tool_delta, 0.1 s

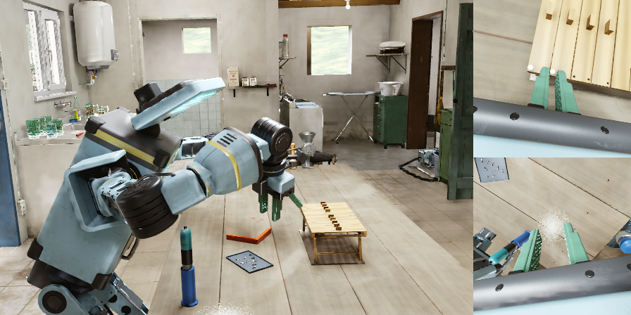R 70 352 1050, -1 94 33, 65 26 -72, 32. L 223 530 1665, 62 78 -1, -1 0 -100, 10. Base. Camera 1416, -1 20 98, 100 3 0

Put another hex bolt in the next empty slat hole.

R500500500 L500500500 B500500500
